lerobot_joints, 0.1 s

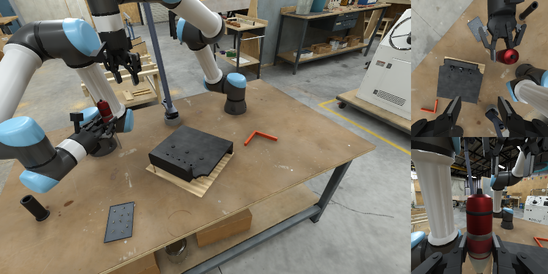R joints -21 15 97 22 70 0, 369 -307 328, -75 66 1, 66 75 0, 37. L joints 53 33 30 63 90 9, 359 -202 460, 0 1 -100, -70 -71 0, 62. Camera 1076 -218 724, -72 29 -63, 41 91 -5
{"right_j1.pos": -21.2, "right_j2.pos": 15.2, "right_j3.pos": 97.0, "right_j4.pos": 21.9, "right_j5.pos": 69.9, "right_j6.pos": -0.2, "right_grip.pos": 43, "left_j1.pos": 53.3, "left_j2.pos": 32.6, "left_j3.pos": 30.1, "left_j4.pos": 62.7, "left_j5.pos": 90.2, "left_j6.pos": 8.5, "left_grip.pos": 73}

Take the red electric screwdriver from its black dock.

{"right_j1.pos": -16.5, "right_j2.pos": 13.3, "right_j3.pos": 98.7, "right_j4.pos": 21.6, "right_j5.pos": 63.2, "right_j6.pos": -0.3, "right_grip.pos": 32, "left_j1.pos": 53.3, "left_j2.pos": 32.6, "left_j3.pos": 30.2, "left_j4.pos": 62.8, "left_j5.pos": 90.2, "left_j6.pos": 8.5, "left_grip.pos": 73}
